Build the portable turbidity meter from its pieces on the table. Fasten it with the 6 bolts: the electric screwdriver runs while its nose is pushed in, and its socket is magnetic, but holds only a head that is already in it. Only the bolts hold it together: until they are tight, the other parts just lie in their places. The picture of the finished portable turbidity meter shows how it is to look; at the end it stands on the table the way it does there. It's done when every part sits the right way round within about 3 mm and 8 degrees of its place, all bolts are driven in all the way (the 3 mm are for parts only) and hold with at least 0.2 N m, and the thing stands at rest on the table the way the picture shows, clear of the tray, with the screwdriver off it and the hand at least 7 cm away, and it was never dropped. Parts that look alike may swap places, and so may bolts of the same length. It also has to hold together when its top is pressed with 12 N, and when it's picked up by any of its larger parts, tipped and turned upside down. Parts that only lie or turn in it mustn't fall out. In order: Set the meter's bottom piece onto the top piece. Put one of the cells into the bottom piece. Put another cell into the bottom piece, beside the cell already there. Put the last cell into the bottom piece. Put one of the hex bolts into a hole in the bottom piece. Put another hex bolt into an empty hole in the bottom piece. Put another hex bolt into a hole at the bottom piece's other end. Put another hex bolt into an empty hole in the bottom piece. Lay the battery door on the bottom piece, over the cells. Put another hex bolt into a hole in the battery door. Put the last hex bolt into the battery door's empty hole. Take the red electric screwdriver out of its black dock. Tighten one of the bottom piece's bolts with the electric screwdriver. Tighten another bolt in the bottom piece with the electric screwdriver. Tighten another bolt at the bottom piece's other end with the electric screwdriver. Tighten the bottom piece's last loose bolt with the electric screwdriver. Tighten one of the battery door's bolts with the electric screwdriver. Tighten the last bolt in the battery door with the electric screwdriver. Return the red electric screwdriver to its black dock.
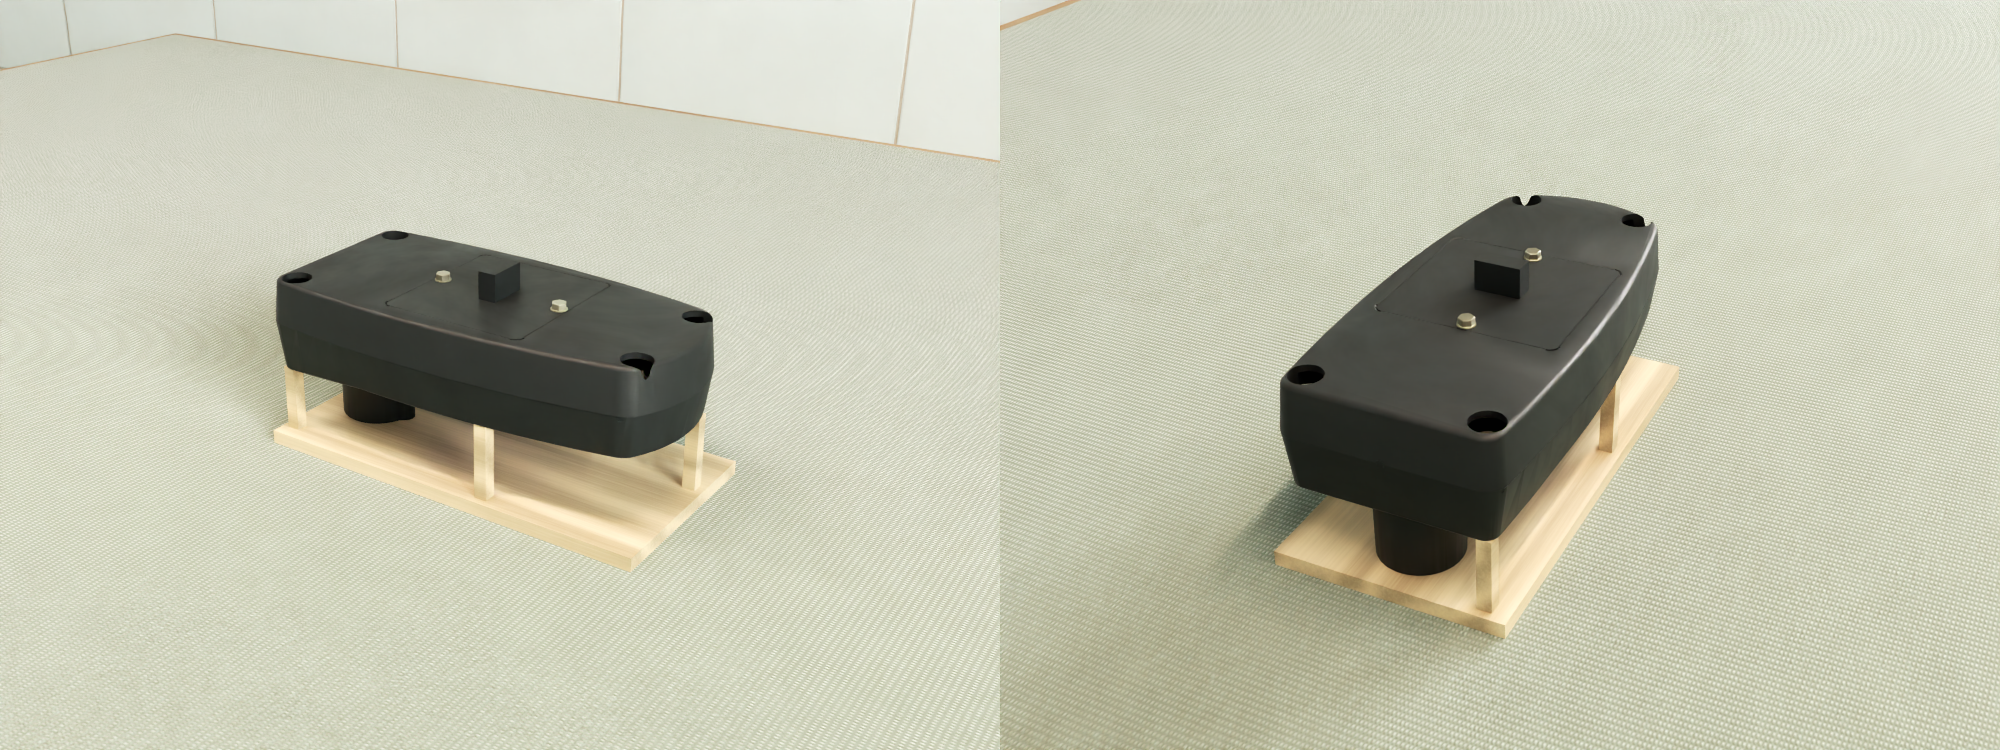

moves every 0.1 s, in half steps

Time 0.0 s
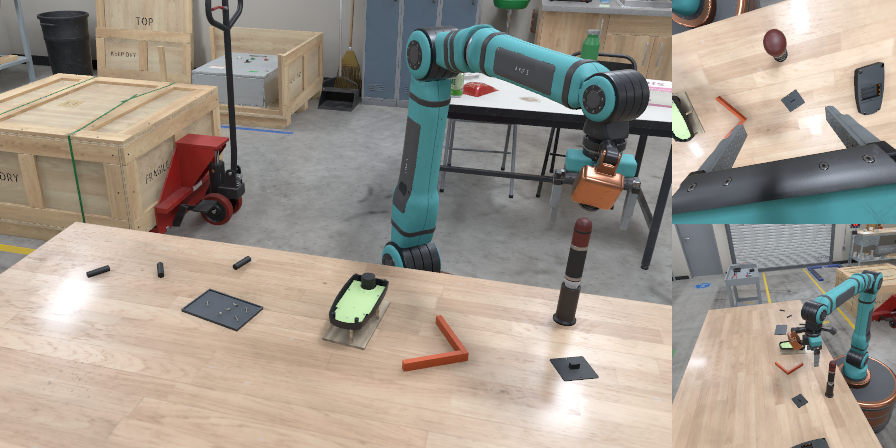C526 R616629511500600501596500473110

R499498503
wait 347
R501496502
R516496492
R539498479
R570502460500498500500
R597506446500496500500
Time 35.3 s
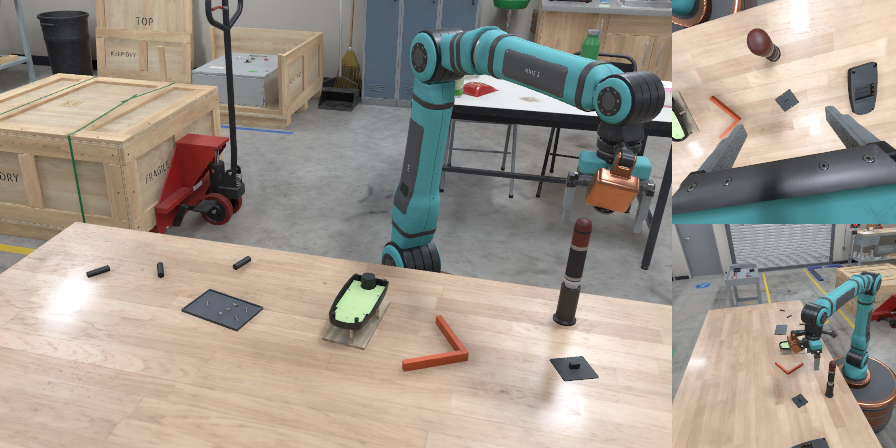C526 R623630507500600501597500474110

R612512436
R621518430499496498500
R620524428499496498500
R621532430499496498500
R619542431499496498500
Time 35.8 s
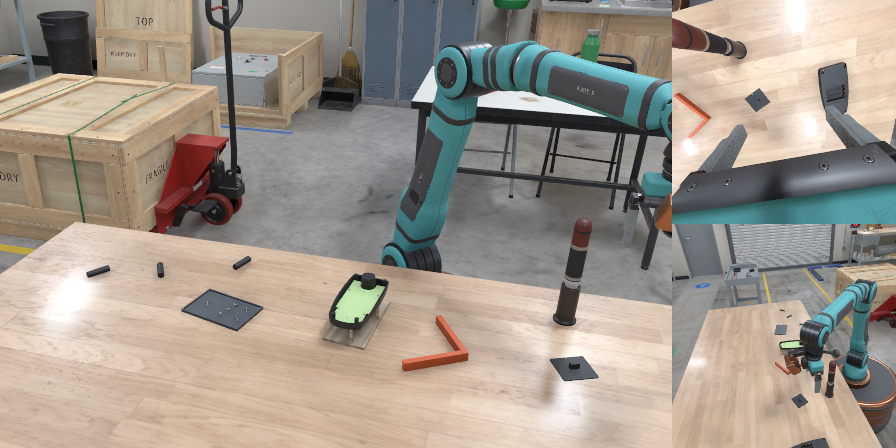C526 R647634493500600501597500477110

R618552434
R612564436497496499500
R608574440
R599588445497496499500
R590600451
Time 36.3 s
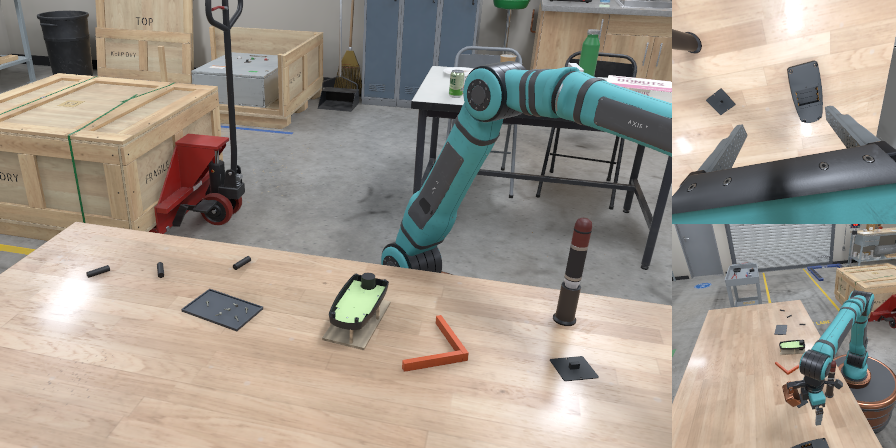C526 R668649481500600500598500479110

R576614458
R562624466500498500500
R546632474
R534632483
R522618490
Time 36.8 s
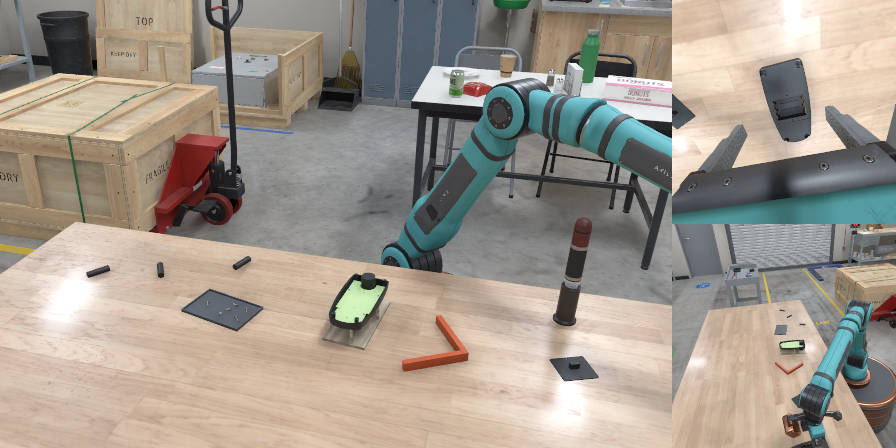C526 R679674475499600500598501480110

R513600495
R506576498
R500558500
R498536501
R499518503
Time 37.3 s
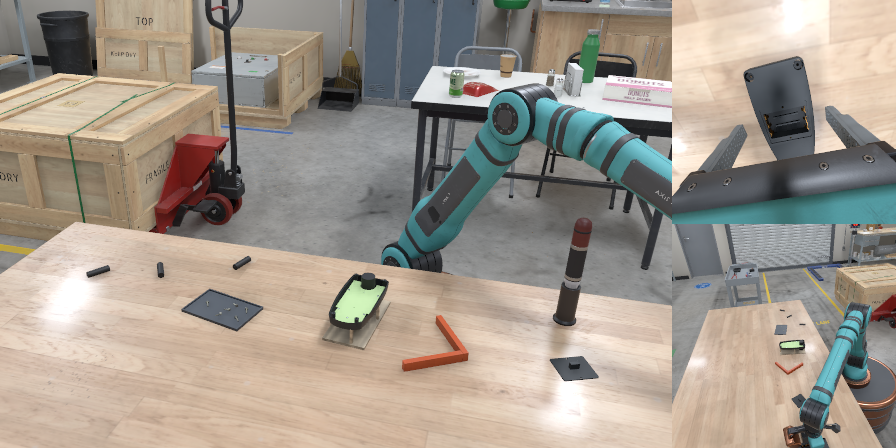C526 R680688474500600500598500480110

hold
hold
hold
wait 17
R498508501
R500522500499498498500
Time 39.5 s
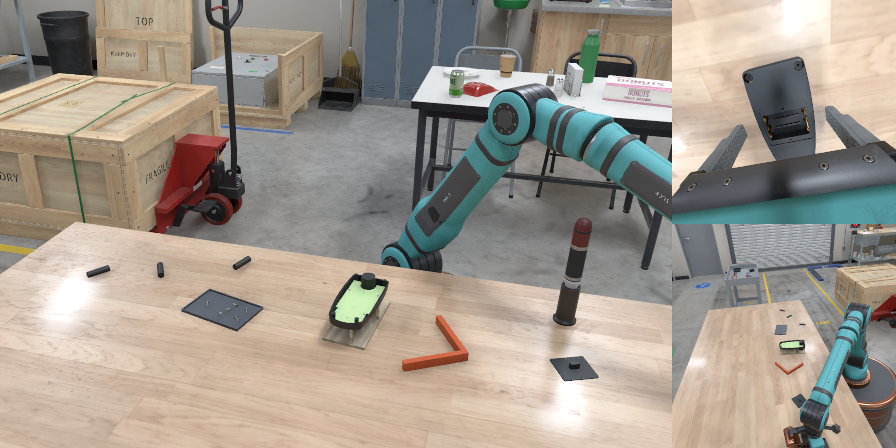C526 R680689474500600500598500480110

R500532500
R500534500
R498528501
R498522501
R500516500
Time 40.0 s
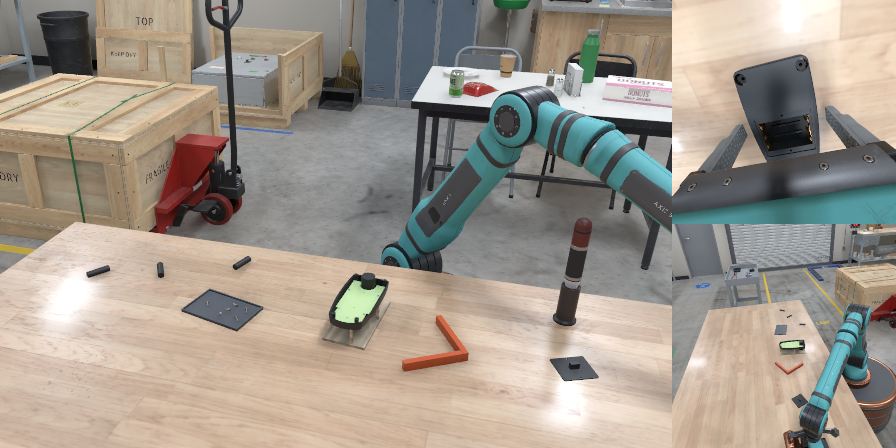C526 R680695474500600500598500481110

R501510502
hold
R499500503500500500460
R499498503500500500460
R499498503500500500460
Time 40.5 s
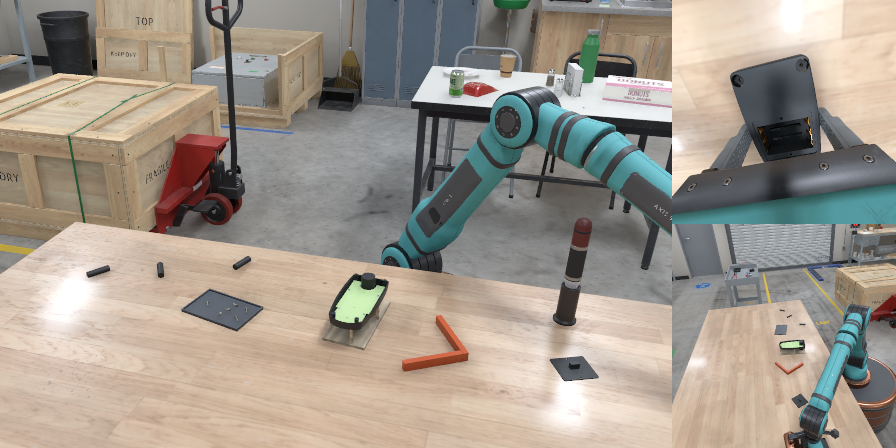C526 R681697474500600500598500481089

R499498503500500500490
R499498503500500500490
R499498503500500500490
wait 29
R498486501
R499466503
R489436504
R469410514499502498500
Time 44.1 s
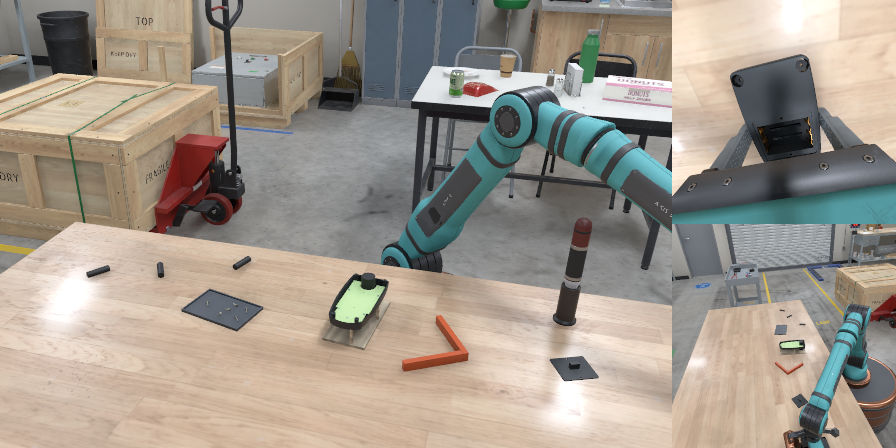C526 R680693474500600500598500481088

R440400523
R413406535498504501500
R392420543498504501500
R377436549498504501500
R367450551498504501500
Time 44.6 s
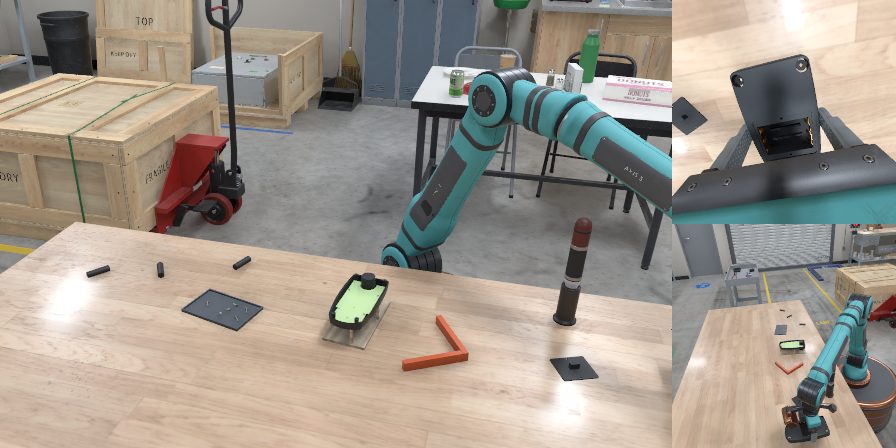C526 R664677480501600499598499479088

R366460553499504503500
R364466554499504503500
R365472556499504503500
R364476554498504501500
R364480554496506501500
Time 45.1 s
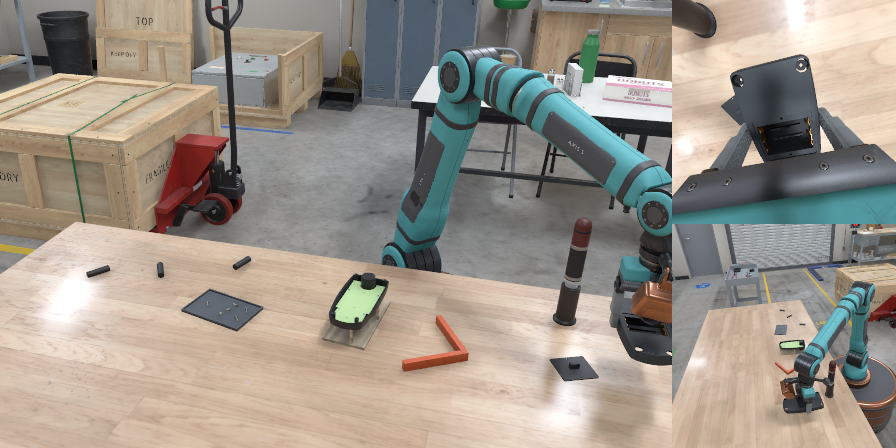C526 R638671490500600498597499476088

R364482554
R362484555497504503500
R361484555499504503500
R361486555499504503500
R362488555499504503500
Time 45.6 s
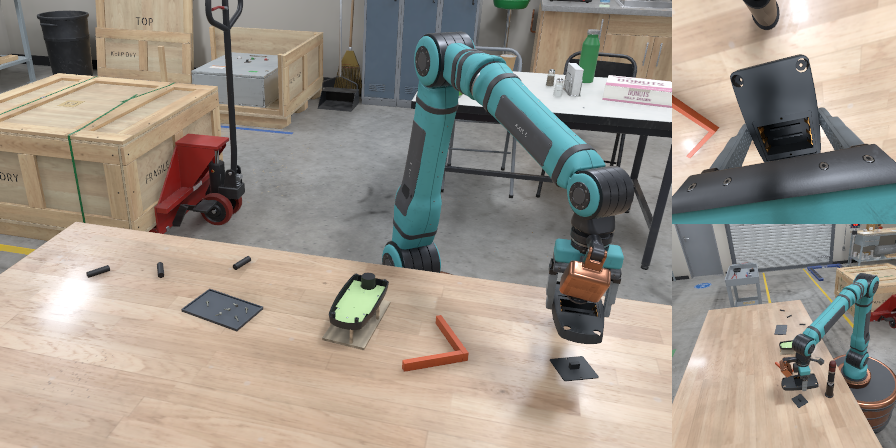C526 R611668499500600496596499473088

R362490555499504503500
R362492555499506503500
R362494555
R362494555496504501500
R361496555496504501500
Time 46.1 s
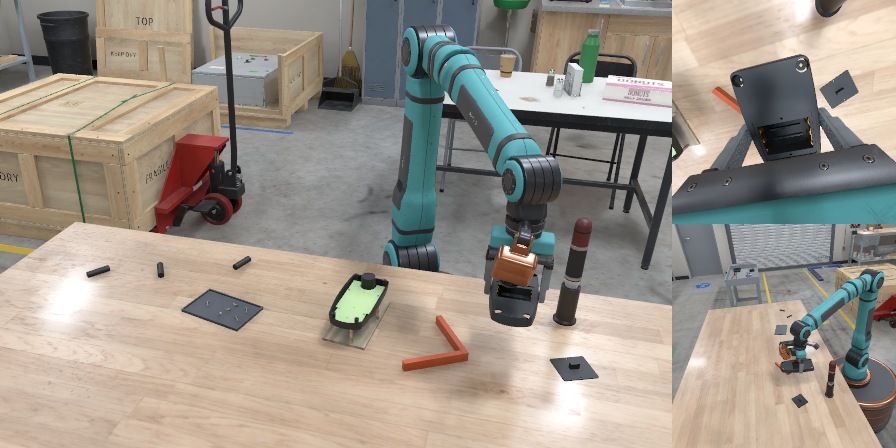C526 R584667509499600496595499470088

R361498555497504503500
R360500554499504503500
R362502553499504503500
R362504553499506503500
R362506553497506503500
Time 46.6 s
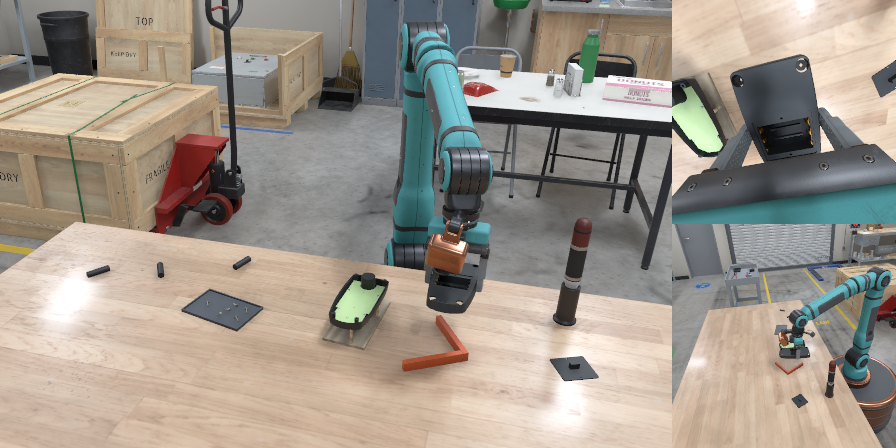C526 R557667519499600494594499467088

R364512554
R376514550497504503500
R394518543
R418516531499504503500
R442520522
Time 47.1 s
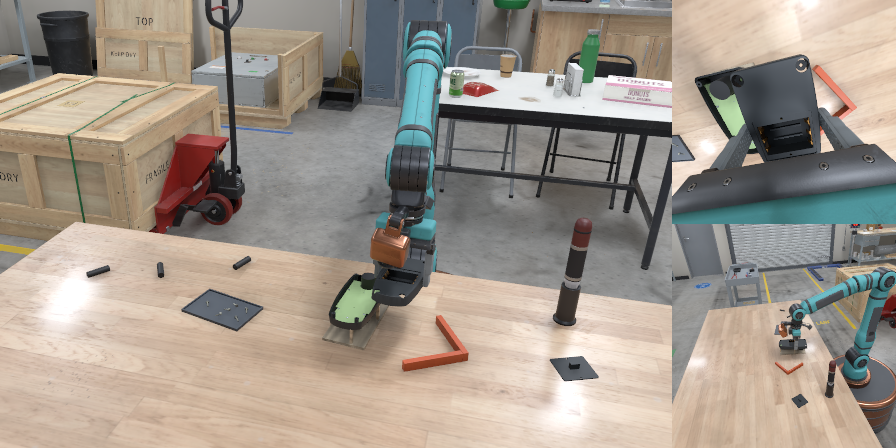C526 R534670528498600492594499465088

R464518514
R481512507
hold
hold
hold
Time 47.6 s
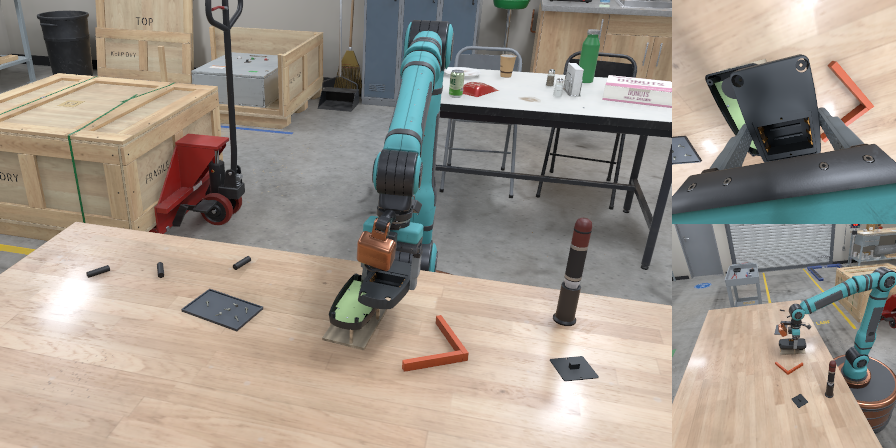C526 R530673530497600493593500464088

hold
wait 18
R490498506
R475500514
R457504521
R442506527
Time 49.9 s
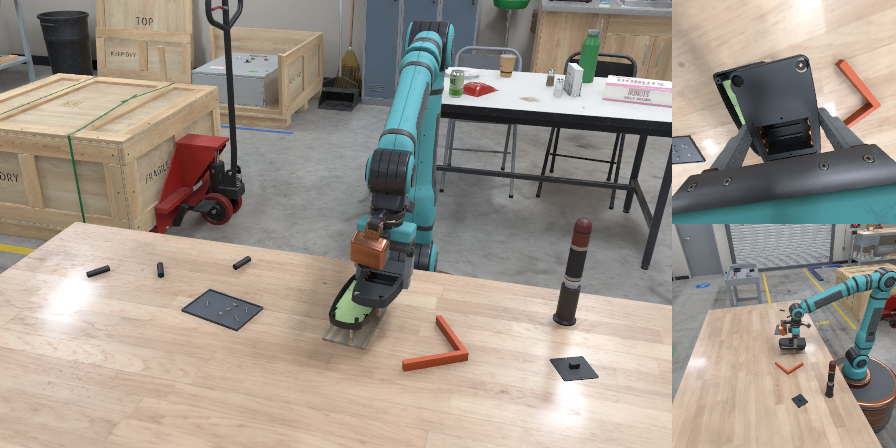C526 R525674532497600492593500464088

R438508528
R444512526
R458516520
R473518514
R486520508
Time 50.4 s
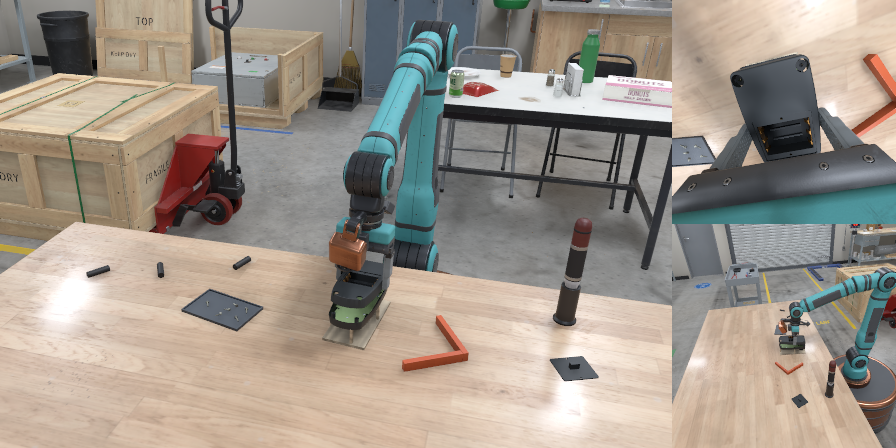C526 R516677535497600492593500464088

R493520505
R497520503
R499516503
R501512502
R501508502
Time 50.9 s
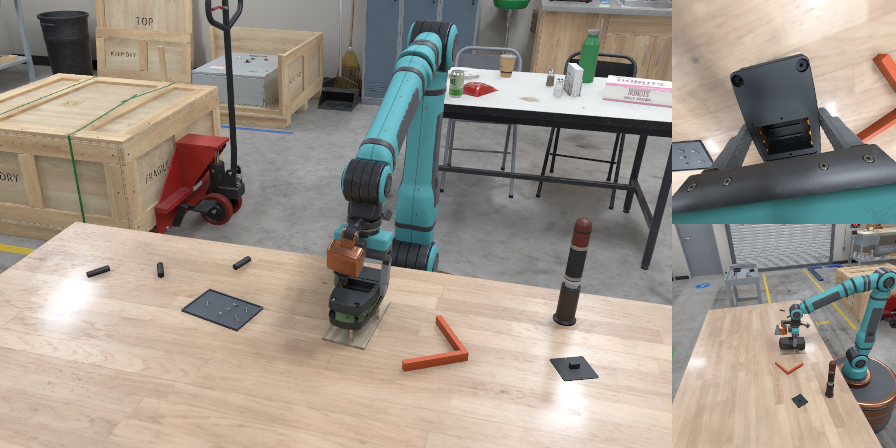C526 R516681536497600493593500464088

R503506501
R503504501
R501502502
R499500503
hold
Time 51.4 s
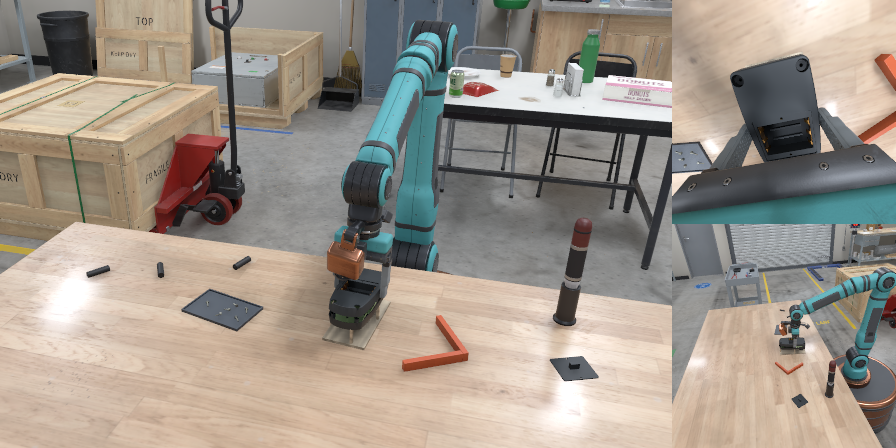C526 R516682536497600493593500464088

R498498501
R500498500
R502498499
hold
R502498499
R500498500
R498498501
hold
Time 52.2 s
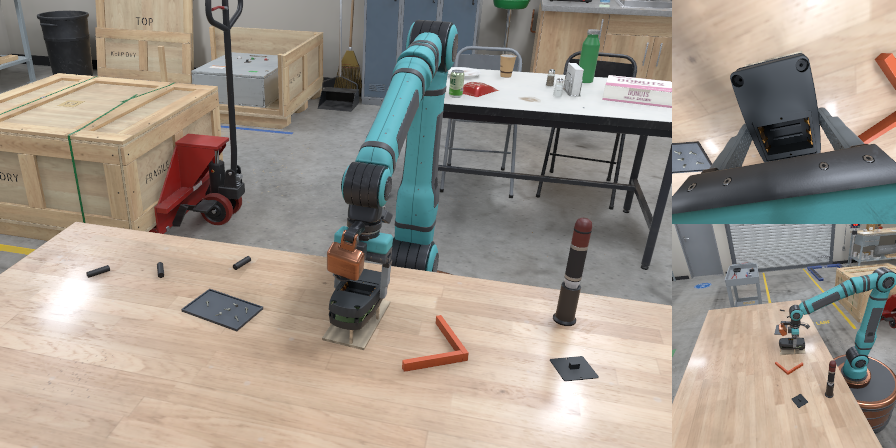C526 R516682535497600493593500464088

hold
hold
R501500502503500501500
R501502502504500500500
R501504502506500498500
R501504504507500497500
